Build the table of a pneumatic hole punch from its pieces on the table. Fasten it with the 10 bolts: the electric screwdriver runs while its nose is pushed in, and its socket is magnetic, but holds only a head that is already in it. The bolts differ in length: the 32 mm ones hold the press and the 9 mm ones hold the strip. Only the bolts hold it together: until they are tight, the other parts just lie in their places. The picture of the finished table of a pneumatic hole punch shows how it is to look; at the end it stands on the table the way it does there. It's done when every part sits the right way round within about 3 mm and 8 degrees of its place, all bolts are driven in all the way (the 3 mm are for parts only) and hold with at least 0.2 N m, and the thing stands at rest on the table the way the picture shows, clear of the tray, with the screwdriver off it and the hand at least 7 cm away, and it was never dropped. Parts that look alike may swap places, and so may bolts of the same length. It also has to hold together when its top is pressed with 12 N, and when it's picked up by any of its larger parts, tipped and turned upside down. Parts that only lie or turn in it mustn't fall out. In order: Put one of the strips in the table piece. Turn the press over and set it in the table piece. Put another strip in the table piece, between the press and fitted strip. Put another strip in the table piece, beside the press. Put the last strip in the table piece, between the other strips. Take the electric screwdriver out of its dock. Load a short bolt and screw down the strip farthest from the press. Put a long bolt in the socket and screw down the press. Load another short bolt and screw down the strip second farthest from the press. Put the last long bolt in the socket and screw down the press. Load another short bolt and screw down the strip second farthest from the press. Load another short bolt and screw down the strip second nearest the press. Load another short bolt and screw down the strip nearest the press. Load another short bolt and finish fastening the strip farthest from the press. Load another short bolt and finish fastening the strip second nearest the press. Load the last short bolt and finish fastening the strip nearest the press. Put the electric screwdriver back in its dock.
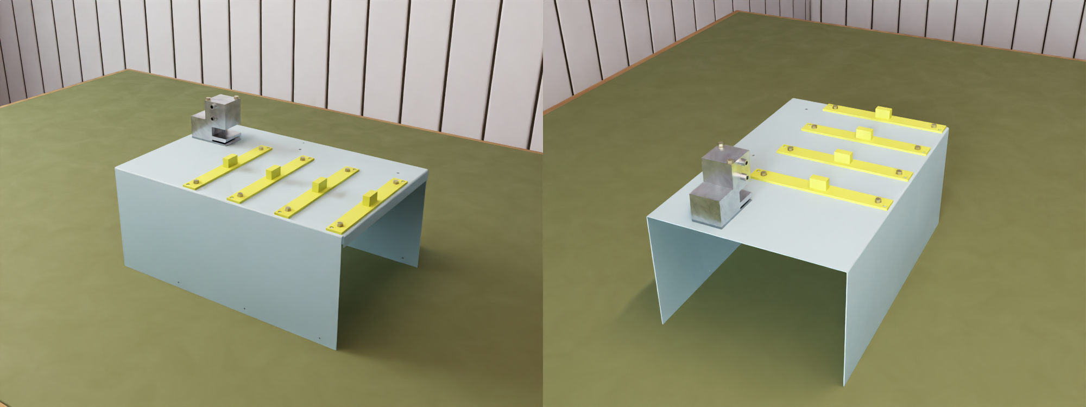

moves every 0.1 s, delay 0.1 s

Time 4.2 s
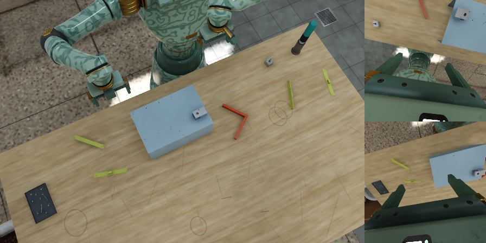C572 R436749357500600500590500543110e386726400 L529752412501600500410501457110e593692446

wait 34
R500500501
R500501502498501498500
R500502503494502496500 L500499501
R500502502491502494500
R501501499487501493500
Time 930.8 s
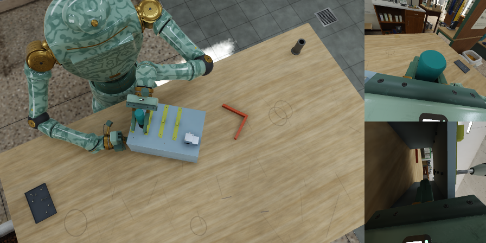C572 R454820338600501510499401514000e334825363 L458767331487534407401500514032e520785411

hold
hold
hold
hold
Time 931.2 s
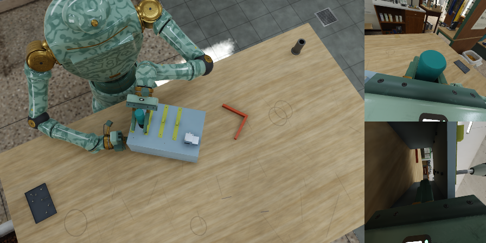C572 R454820338600501510499401514000e334825363 L458767331487534407401500514033e520786411

hold
hold
hold
hold
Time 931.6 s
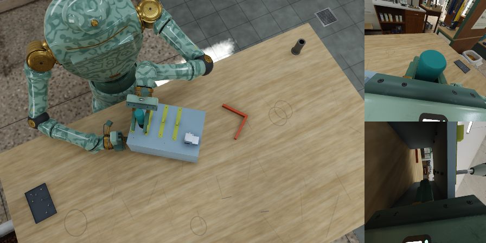C572 R454820338600501510499401514000e334825363 L458767331487534407401500514033e520785411

hold
R498499501
R495499501501500500500
R490500499502499500500
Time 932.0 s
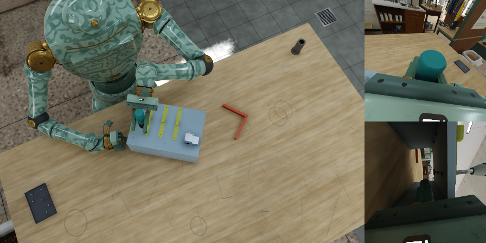C572 R454820338600501510499401514000e333825363 L458767331487534407401500514033e520785411

R485500498503499500500
R480500498505498500500
R476499497505498500500
R476499497505497501500
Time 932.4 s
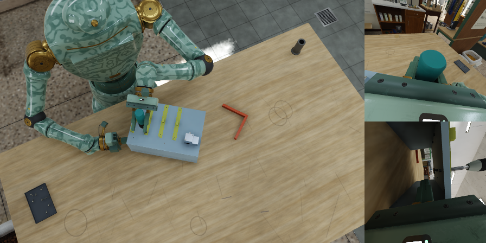C572 R448821338599500511499400509000e329824364 L458767331487534407401500514033e520785411

R476500497506497501514
R481495497505498500508
R486489497503499500520
R492482498501499500500
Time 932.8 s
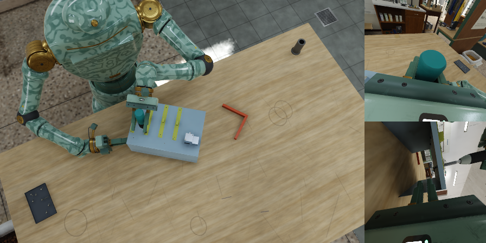C572 R438820336599500515500400501007e322822365 L458767331487534407401500514033e520785411

R497477500500499500517
R504480502
R509485503
R514492503
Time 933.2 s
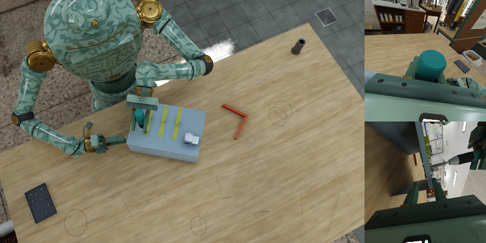C572 R437812336599501516501400500034e319817362 L458767331487534407401500514032e520785411

R518497504
R518499504
R516499503500500500503
R513498502
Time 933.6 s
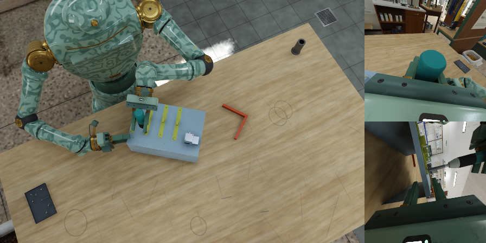C572 R444810337599500516500400500034e325818359 L458767331487534407401500514033e520785411

R510499502500500500495
R506499501
R503500501
hold
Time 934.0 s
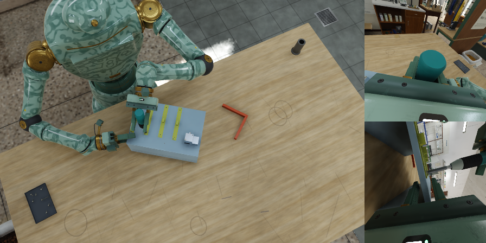C572 R449810337599500516500400500032e328818358 L458767331487534407401500514033e520785411

hold
hold
hold
hold
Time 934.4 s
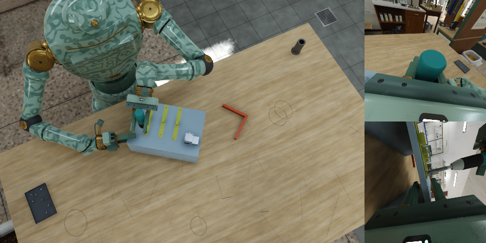C572 R449810338599500516500400500032e329818358 L458767331487534407401500514033e520785411

hold
hold
hold
R500499500500501500488
